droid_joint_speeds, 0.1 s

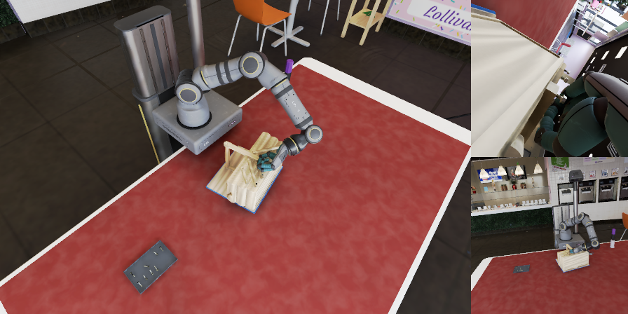R joints -41 58 -36 79 -29 95 51, 426 -31 161, -81 -47 -34, 50 -87 0, 0, tips 15 34 90, 16 44 91, 6 37 58. Torso joints 516. Base. Camera 759 -525 946, -40 46 -79, 74 67 1

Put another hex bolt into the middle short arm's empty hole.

[0.00, 0.00, 0.00, 0.00, 0.00, 0.00, 0.00, 1.00, 0.000, 0.000, 0.000, 0.000, 0.000, 0.000, 0.000, 0.000, 0.000, 0.000, 0.000, 0.000, 0.00]
